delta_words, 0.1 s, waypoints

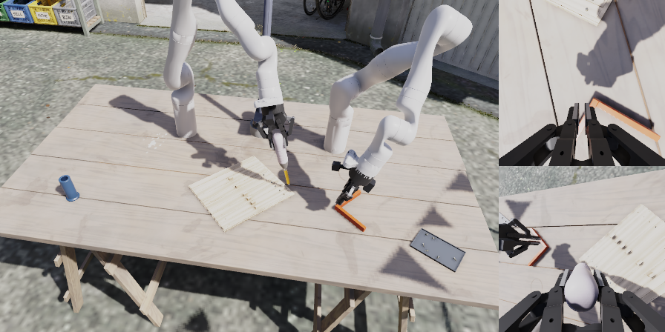R 102 782 967, 20 90 -39, -96 25 10, 35. L 323 935 849, -35 94 -1, 39 16 91, 8. Camera 1017, 0 68 73, 100 0 0

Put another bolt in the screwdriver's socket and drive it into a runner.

R left 6 up 6 away 49 tipaway 3 cw 4 tipleft 17 close 10 L right 54 up 5 near 33 tipnear 7 cw 10 tipright 6 open 1
